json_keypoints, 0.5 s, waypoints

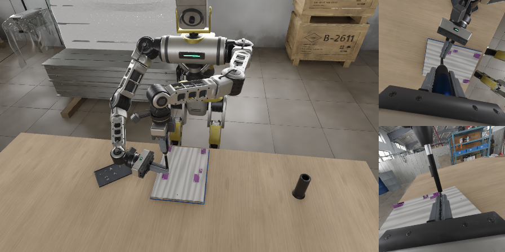R 525 -48 834, 14 98 -12, 99 -14 0, 2. L 528 -37 981, 0 0 -100, -100 -4 0, 31. Base. Camera 1140 176 1590, -76 -15 -63, -17 99 -3
{"right": {"points": [508.6, -166.3, 849.1, 514.1, -46.8, 834.4, 536.1, -49.9, 834.3]}, "left": {"points": [528.4, -37.0, 1100.6, 502.8, -38.2, 980.7, 553.5, -36.2, 980.5]}, "base": [0.0, 0.0, 0.000]}

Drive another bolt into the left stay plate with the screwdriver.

{"right": {"points": [508.5, -166.3, 849.3, 512.5, -46.6, 834.6, 537.3, -50.1, 834.4]}, "left": {"points": [528.0, -36.4, 1086.9, 517.8, -37.0, 966.9, 538.1, -36.2, 966.9]}, "base": [-0.1, 0.0, 0.000]}
